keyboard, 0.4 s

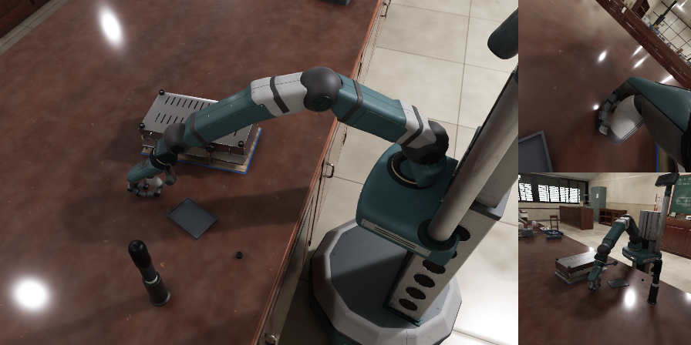R -318 950 689, 0 99 -11, -99 1 11, 0, tips 18 38 105, 19 52 106, 6 43 71. Base. Camera 944, -1 78 63, 100 1 0

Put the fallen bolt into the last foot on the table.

> r4 thumb 0 1 0 index 0 -1 0 middle 0 0 -3
